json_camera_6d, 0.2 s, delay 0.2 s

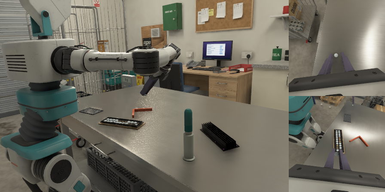R 1 -20 1132, -48 68 55, 58 -23 78, 18. L -618 14 1822, 30 78 55, 81 10 -58, 36. Base. Camera 472, -6 -97 -25
{"right": {"position": [0.001, -0.020, 1.132], "rotation": [-0.663, -0.693, 0.283, 0.577, -0.232, 0.783], "gripper": 0.018}, "left": {"position": [-0.618, 0.014, 1.822], "rotation": [0.510, -0.616, 0.600, 0.807, 0.102, -0.582], "gripper": 0.036}, "base": [0.000, 0.000, 0.000]}

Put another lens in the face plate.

{"right": {"position": [-0.051, -0.013, 1.190], "rotation": [-0.762, -0.647, 0.025, 0.246, -0.255, 0.935], "gripper": 0.013}, "left": {"position": [-0.618, 0.014, 1.822], "rotation": [0.511, -0.616, 0.600, 0.807, 0.102, -0.582], "gripper": 0.036}, "base": [0.000, 0.000, 0.000]}
